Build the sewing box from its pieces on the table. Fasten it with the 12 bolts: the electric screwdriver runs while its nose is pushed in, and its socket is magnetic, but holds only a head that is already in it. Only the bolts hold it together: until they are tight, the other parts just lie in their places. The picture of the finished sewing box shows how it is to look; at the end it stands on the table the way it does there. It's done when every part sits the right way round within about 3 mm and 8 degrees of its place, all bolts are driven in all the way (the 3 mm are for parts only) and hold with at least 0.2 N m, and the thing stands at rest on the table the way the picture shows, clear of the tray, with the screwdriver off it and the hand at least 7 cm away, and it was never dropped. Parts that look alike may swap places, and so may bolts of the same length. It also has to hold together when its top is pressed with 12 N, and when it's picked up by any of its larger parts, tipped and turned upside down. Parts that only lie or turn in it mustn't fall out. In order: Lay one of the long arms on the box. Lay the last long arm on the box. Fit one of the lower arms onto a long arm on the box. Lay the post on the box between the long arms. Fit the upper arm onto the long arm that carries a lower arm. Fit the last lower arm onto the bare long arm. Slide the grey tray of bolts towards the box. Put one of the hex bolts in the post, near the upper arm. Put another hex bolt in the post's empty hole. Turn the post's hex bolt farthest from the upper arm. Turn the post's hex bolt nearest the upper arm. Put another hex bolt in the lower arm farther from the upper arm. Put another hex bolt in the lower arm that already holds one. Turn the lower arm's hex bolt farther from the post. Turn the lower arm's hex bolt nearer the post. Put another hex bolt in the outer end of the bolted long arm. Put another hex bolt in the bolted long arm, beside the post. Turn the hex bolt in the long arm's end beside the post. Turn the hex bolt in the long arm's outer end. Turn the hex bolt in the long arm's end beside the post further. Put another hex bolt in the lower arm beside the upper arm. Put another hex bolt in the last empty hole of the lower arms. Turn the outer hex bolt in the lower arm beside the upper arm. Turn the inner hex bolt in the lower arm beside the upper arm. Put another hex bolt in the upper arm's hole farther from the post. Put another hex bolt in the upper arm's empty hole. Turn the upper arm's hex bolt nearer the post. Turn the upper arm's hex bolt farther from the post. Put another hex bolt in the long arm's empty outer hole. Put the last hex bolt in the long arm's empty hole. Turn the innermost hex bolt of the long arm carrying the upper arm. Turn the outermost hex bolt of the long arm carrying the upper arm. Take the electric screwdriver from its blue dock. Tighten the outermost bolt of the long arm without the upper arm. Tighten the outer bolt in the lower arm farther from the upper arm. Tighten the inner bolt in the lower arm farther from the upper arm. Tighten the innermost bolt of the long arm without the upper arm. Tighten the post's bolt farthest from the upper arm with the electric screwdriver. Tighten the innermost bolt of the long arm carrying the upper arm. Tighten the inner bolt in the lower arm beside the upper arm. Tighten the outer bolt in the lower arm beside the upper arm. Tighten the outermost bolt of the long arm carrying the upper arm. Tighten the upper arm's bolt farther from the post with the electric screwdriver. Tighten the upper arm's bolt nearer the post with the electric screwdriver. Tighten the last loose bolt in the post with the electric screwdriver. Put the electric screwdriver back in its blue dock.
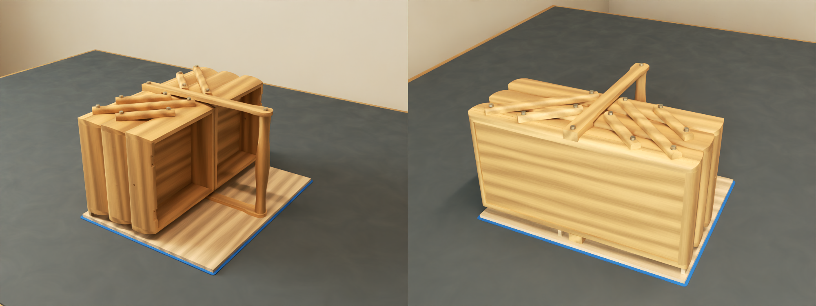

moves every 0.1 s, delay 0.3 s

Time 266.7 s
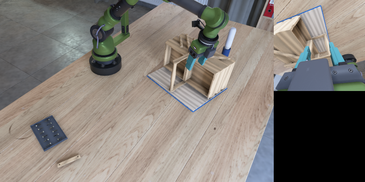C544 R558644437488597519416500446056e505580477

R473511460503484504500
R472511461503485504500
R470510463503485504500
R467510464503485504500
